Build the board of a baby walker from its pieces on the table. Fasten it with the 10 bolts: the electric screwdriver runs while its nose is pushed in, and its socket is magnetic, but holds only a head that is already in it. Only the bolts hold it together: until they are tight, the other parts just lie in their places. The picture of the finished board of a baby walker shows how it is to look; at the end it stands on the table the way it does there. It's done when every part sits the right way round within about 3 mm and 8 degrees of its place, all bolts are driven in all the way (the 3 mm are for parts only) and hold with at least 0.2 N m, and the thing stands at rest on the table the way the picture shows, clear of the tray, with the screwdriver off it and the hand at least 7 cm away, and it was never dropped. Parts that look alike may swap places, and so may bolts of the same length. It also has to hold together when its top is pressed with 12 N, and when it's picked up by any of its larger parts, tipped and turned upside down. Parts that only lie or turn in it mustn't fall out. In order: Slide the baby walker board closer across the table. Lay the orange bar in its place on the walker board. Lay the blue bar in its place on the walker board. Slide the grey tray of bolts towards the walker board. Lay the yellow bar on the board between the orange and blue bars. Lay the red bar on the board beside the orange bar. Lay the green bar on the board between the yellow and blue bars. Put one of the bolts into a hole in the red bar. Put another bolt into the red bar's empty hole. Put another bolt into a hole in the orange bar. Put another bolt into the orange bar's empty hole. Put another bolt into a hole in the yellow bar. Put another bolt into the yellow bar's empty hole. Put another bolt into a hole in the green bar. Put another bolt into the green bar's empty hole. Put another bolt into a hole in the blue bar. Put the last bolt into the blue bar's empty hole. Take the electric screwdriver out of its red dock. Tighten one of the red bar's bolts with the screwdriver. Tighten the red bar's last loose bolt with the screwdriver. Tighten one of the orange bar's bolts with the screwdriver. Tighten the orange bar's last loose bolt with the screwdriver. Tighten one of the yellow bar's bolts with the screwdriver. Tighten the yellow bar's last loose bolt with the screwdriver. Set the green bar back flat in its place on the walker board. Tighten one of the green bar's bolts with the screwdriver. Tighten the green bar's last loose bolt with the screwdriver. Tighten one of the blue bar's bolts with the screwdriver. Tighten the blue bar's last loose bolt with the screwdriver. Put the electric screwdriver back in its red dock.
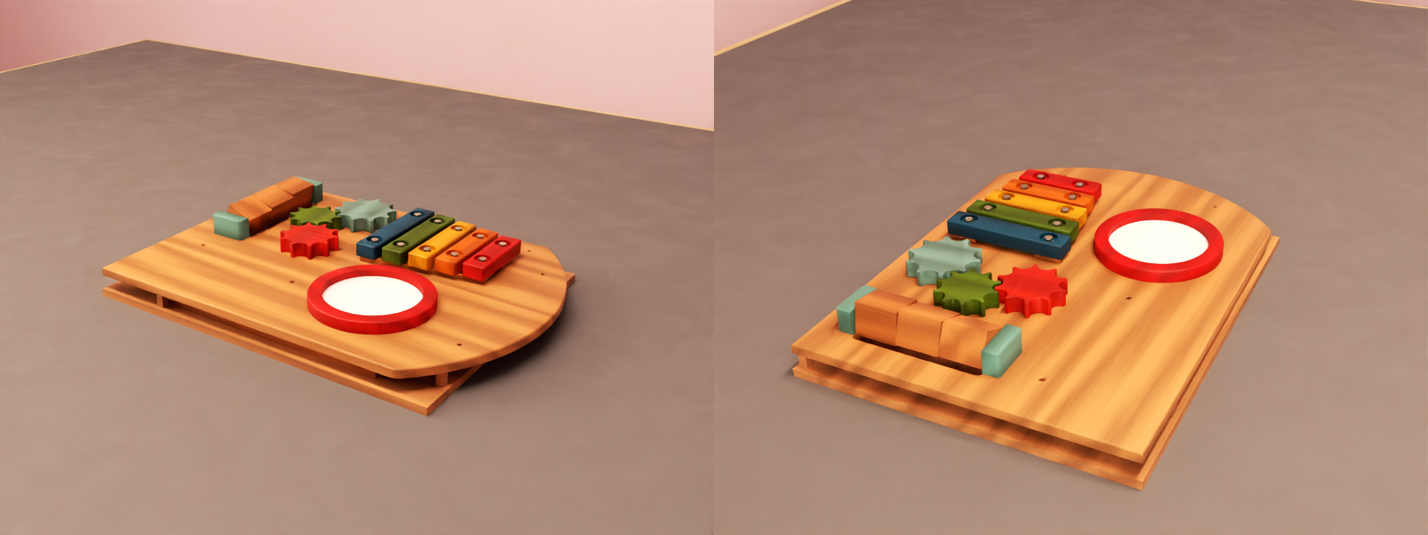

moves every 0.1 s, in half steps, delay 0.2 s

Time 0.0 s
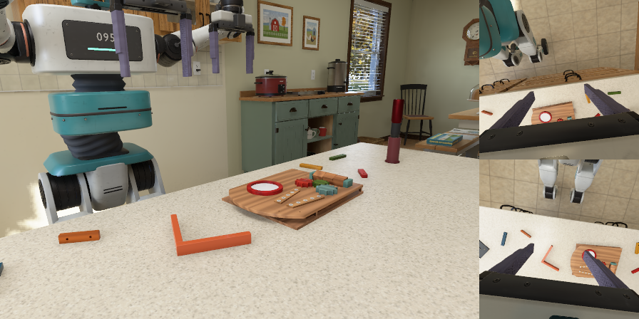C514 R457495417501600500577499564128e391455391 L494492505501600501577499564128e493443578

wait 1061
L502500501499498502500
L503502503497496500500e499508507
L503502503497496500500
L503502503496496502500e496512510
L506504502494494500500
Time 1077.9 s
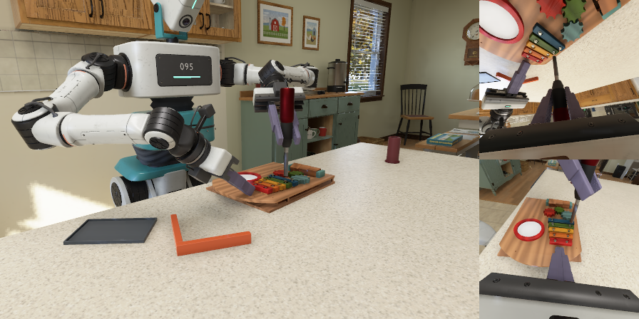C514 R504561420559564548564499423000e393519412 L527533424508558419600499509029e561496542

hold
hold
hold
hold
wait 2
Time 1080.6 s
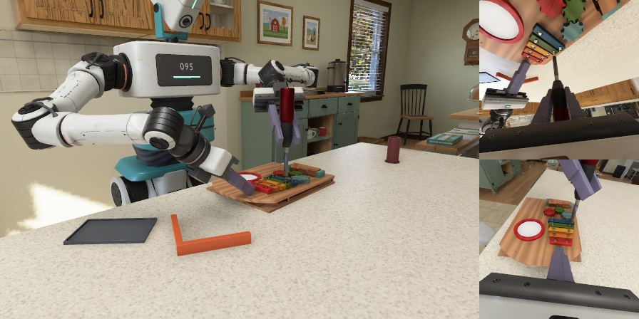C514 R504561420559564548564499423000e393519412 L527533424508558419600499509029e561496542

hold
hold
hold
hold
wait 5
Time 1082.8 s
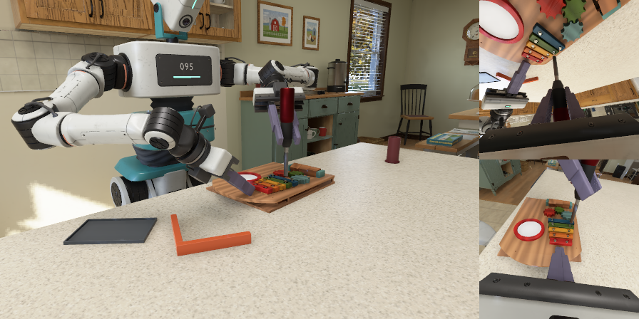C514 R504561420559564548564499423000e393519412 L527533424508558419600499509029e561496542

hold
hold
hold
hold
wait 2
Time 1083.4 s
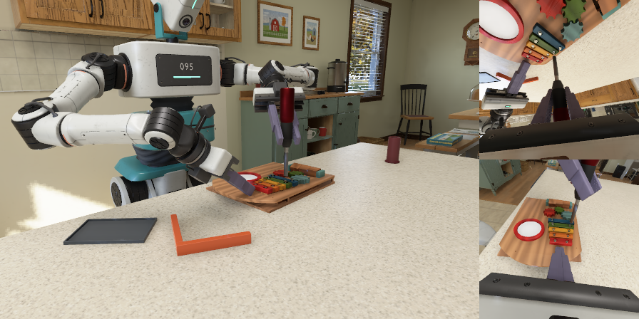C514 R504561420559564548564499423000e393519412 L527533424508558419600499509029e561496542

hold
hold
hold
hold
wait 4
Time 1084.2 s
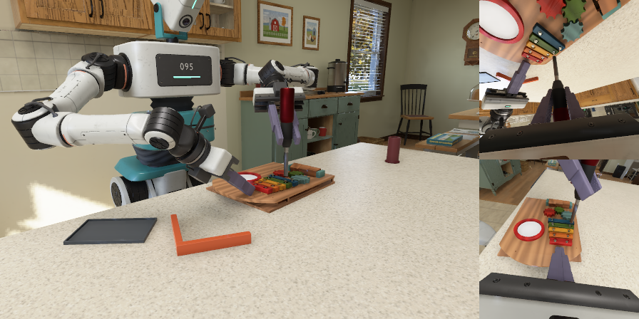C514 R504561420559564548564499423000e393519412 L527533424508558419600499509029e561496542

hold
hold
hold
hold
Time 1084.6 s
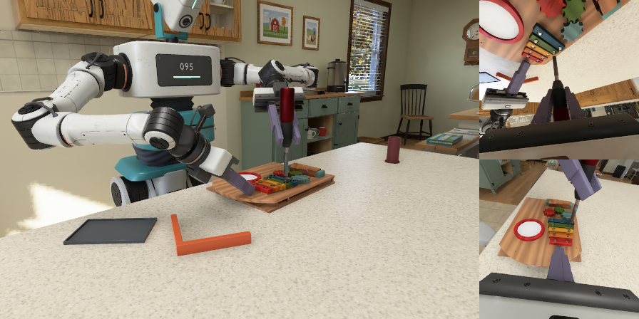C514 R504561420559564548564499423000e393519412 L527533424508558419600499509029e561496542

hold
hold
hold
hold
hold
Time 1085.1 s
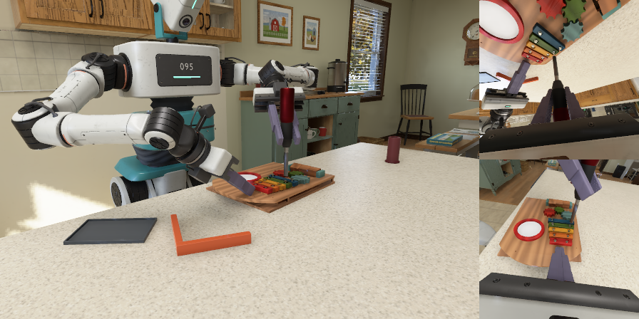C514 R504561420559564548564499423000e393519412 L527533424508558419600499509029e561496542

hold
hold
hold
hold
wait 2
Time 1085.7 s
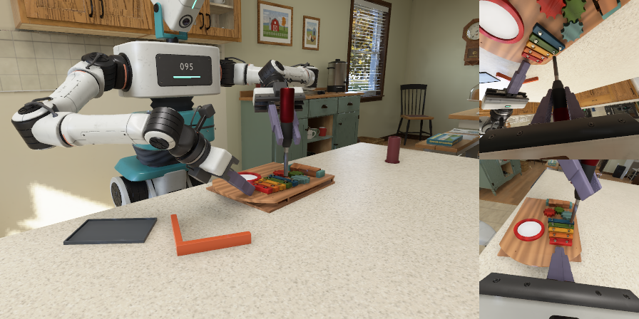C514 R504561420559564548564499423000e393519412 L527533424508558419600499509029e561496542

hold
hold
hold
hold
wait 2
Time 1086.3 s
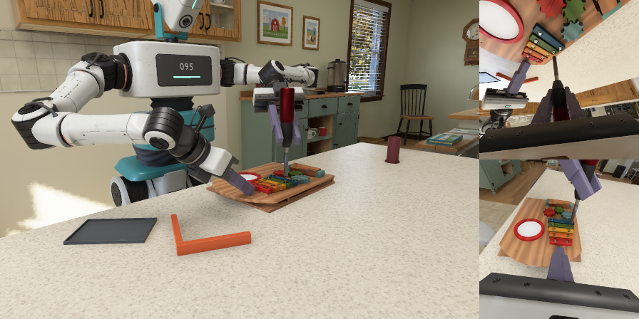C514 R504561420559564548564499423000e393519412 L527533424508558419600499509029e561496542

hold
hold
hold
hold
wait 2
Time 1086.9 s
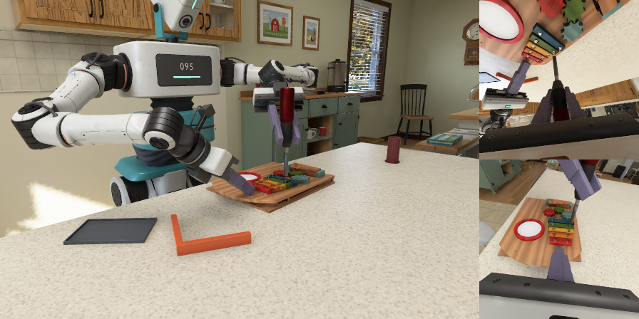C514 R504561420559564548564499423000e393519412 L527533424508558419600499509029e561496542

hold
hold
hold
hold
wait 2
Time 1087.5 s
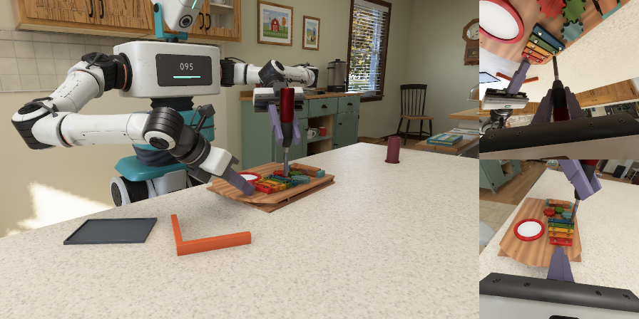C514 R504561420559564548564499423000e393519412 L527533424508558419600499509029e561496542

hold
hold
hold
hold
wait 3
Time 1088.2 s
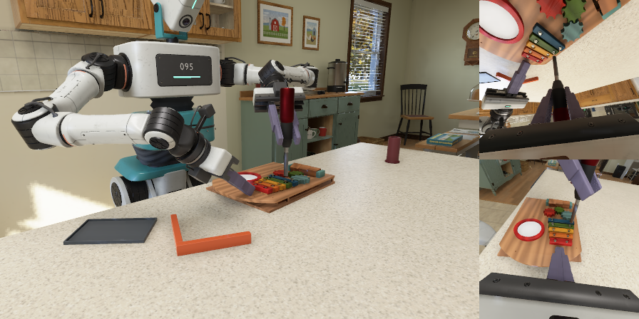C514 R504561420559564548564499423000e393519412 L527533424508558419600499509029e561496542

hold
hold
hold
hold
hold
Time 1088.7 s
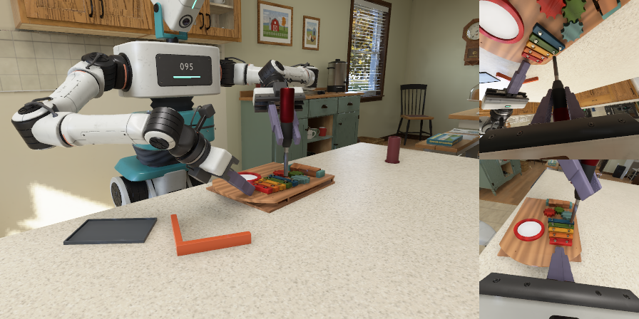C514 R504561420559564548564499423000e393519412 L527533424508558419600499509029e561496542

hold
hold
hold
hold
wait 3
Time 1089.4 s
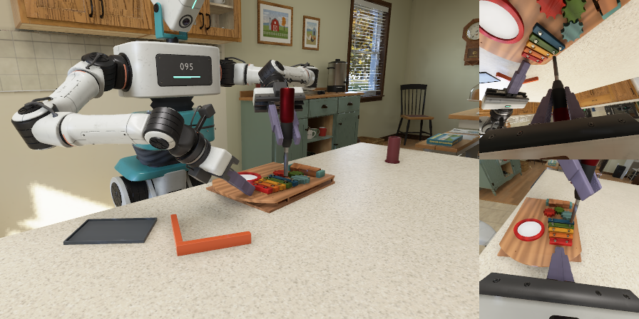C514 R504561420559564548564499423000e393519412 L527533424508558419600499509029e561496542

hold
hold
hold
hold
hold
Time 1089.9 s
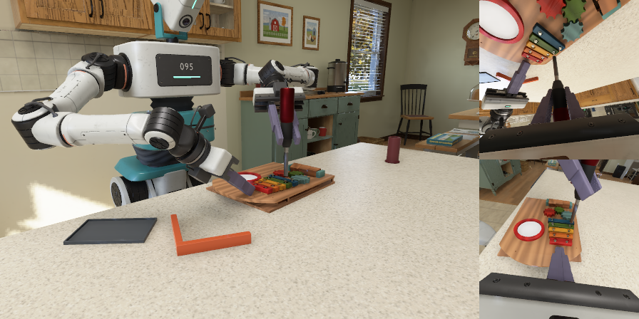C514 R504561420559564548564499423000e393519412 L527533424508558419600499509029e561496542

hold
hold
hold
hold
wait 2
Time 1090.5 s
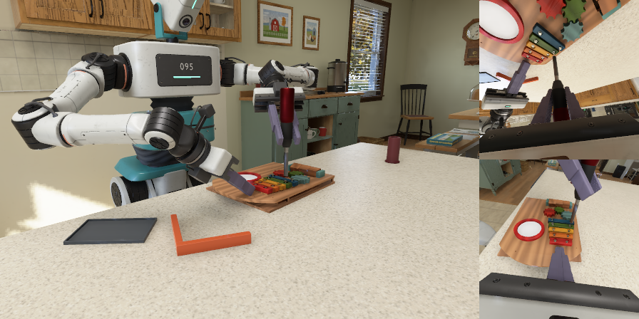C514 R504561420559564548564499423000e393519412 L527533424508558419600499509029e561496542

hold
hold
hold
hold
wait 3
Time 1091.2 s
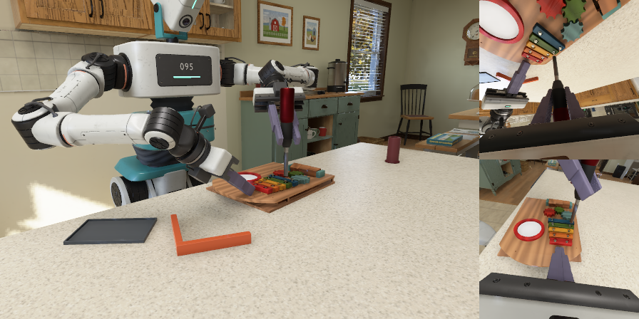C514 R504561420559564548564499423000e393519412 L527533424508558419600499509029e561496542

hold
hold
hold
hold
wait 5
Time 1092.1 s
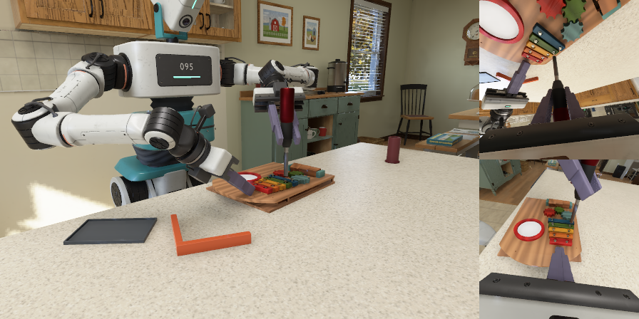C514 R504561420559564548564499423000e393519412 L527533424508558419600499509029e561496542

hold
hold
hold
hold
hold
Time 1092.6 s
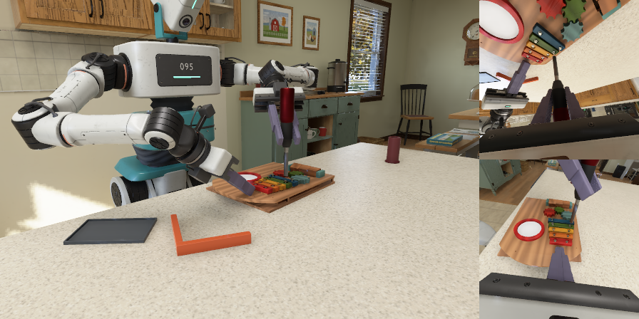C514 R504561420559564548564499423000e393519412 L527533424508558419600499509029e561496542

hold
hold
hold
hold
hold
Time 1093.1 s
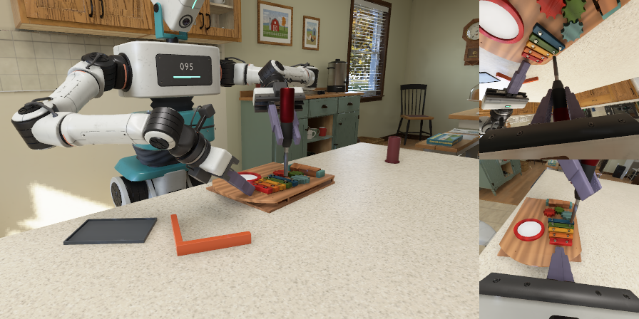C514 R504561420559564548564499423000e393519412 L527533424508558419600499509029e561496542

hold
hold
hold
hold
hold
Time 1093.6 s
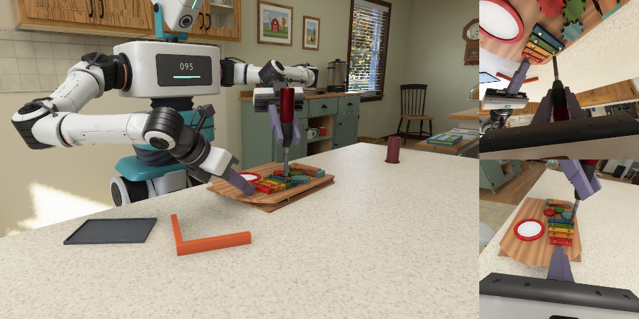C514 R504561420559564548564499423000e393519412 L527533424508558419600499509029e561496542

hold
hold
hold
hold
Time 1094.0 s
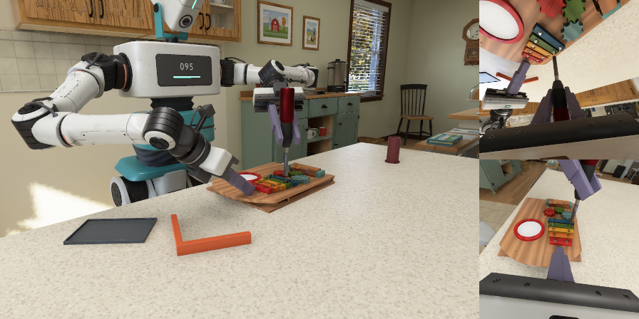C514 R504561420559564548564499423000e393519412 L527533424508558419600499509029e561496542

hold
hold
hold
hold
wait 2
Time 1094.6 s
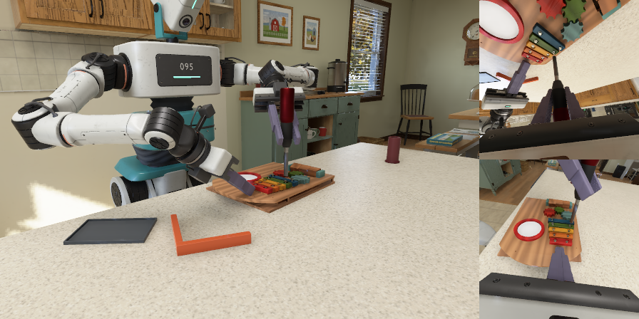C514 R504561420559564548564499423000e393519412 L527533424508558419600499509029e561496542

hold
hold
hold
hold
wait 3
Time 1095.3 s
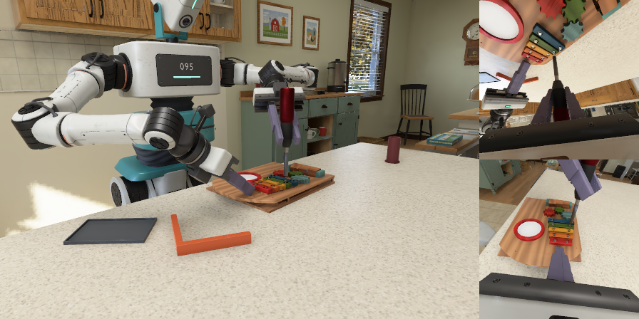C514 R504561420559564548564499423000e393519412 L527533424508558419600499509029e561496542

hold
hold
hold
hold
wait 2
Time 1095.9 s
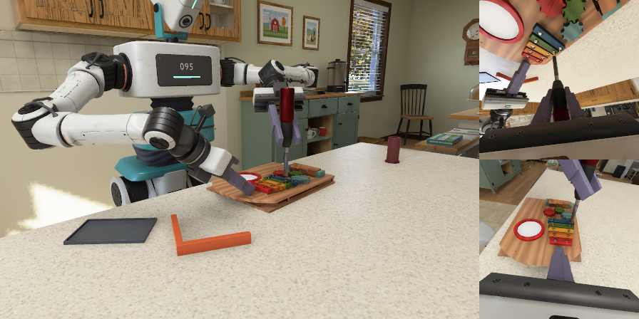C514 R504561420559564548564499423000e393519412 L527533424508558419600499509029e561496542

hold
hold
hold
hold
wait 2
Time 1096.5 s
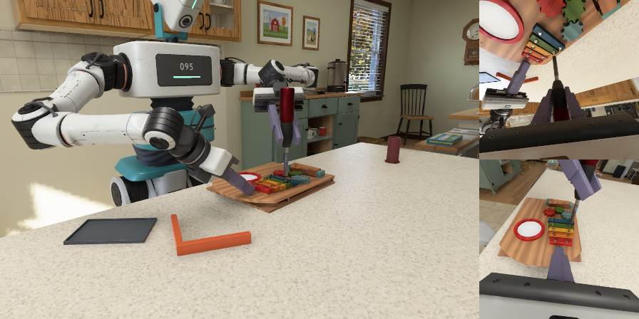C514 R504561420559564548564499423000e393519412 L527533424508558419600499509029e561496542

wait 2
L499504502
L499512502
L499514502
L500510500
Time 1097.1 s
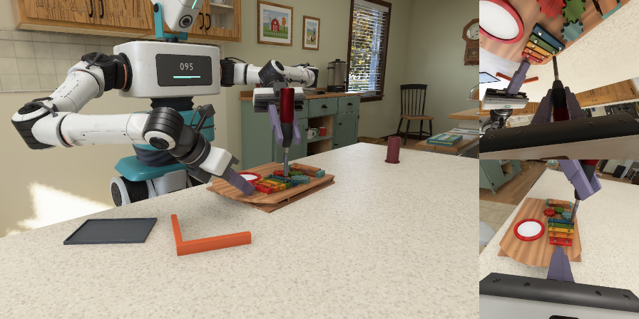C514 R504561420559564548564499423000e393519412 L527534424508558419600499509029e561497543

L500506500
L500504500
L500504500
hold
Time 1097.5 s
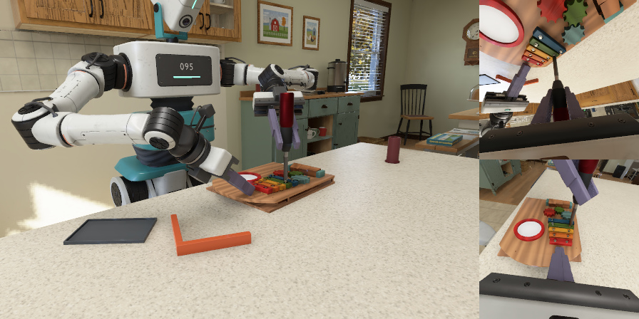C514 R504561420559564548564499423000e393519412 L527536424508558419600499509029e561498543

L502502501
hold
L503504503
hold
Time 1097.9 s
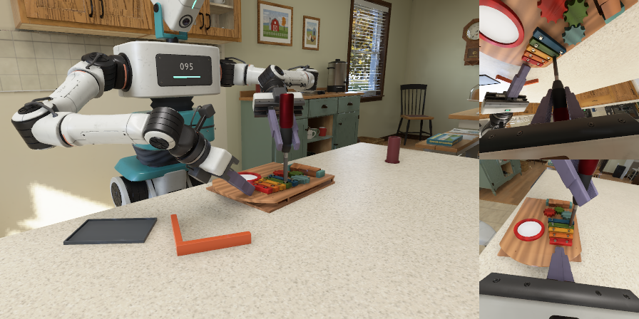C514 R504561420559564548564499423000e393519412 L527536424508558419600499509029e561498543

L504506501
L503508500
hold
hold
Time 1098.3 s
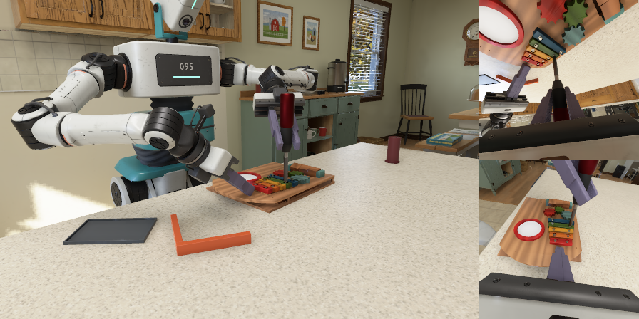C514 R504561420559564548564499423000e393519412 L527537424508558419600500509029e561499543

hold
L503508500
hold
L502508501
hold
L503506500
L503502500
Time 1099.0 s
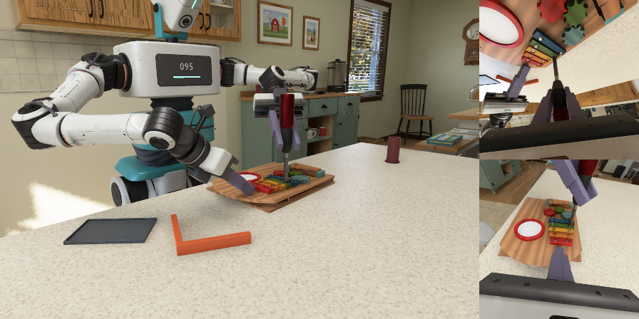C514 R504561420559564548564499423000e393519412 L527537424508558419600499509029e561499543

L503496500
hold
L498498499
hold
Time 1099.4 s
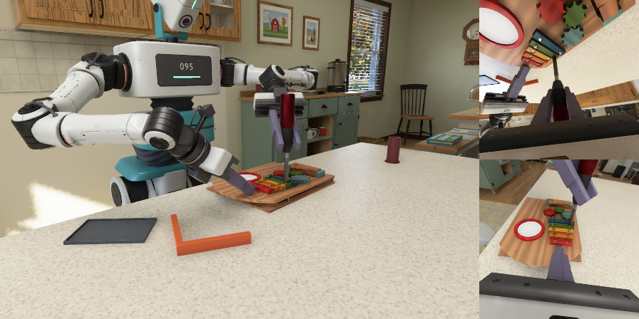C514 R504561420559564548564499423000e393519412 L528537424508559419600499509029e561498543

L497500500
L500504500
L499506502
L500506500
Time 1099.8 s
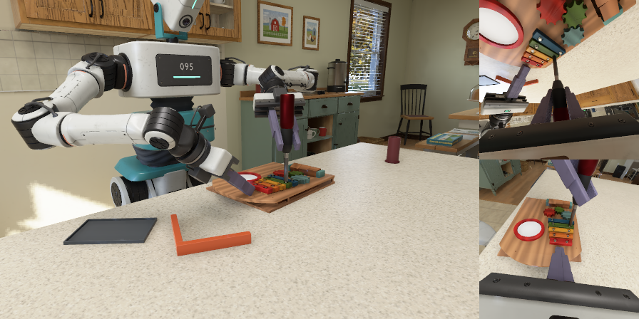C514 R504561420559564548564499423000e393519412 L527537424508558419600499509029e561499543

hold
L500508500
L498508499
L498510499
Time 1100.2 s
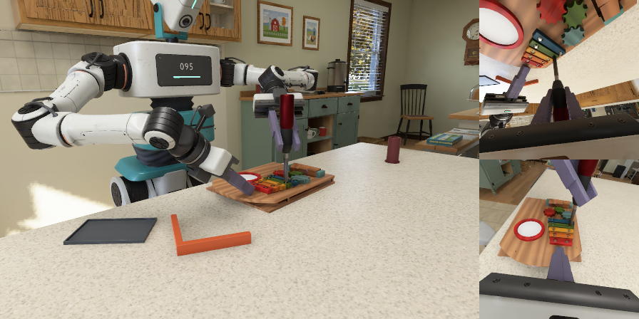C514 R504561420559564548564499423000e393519412 L527537424508558419600499509029e561499543

hold
hold
hold
hold
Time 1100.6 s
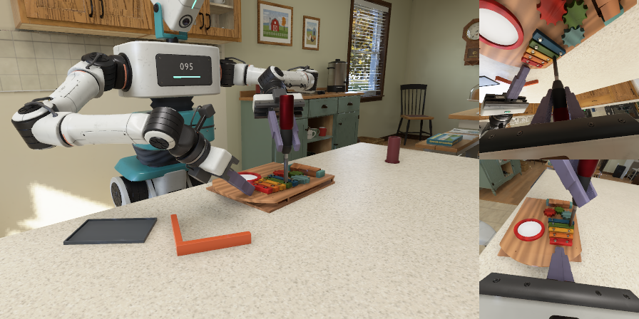C514 R504561420559564548564499423000e393519412 L527537424508558419600498509029e561499543

hold
hold
hold
L500510500
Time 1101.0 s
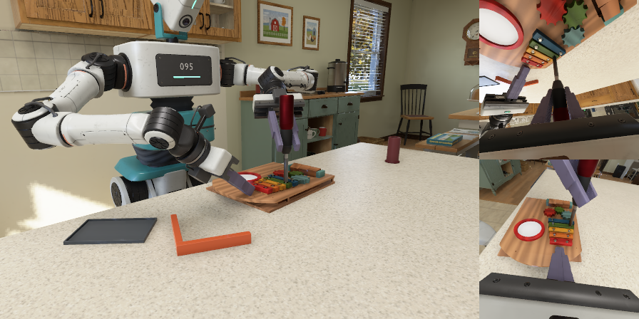C514 R504561420559564548564499423000e393519412 L527537424508558419600498509029e561499543

hold
hold
L500510500
hold
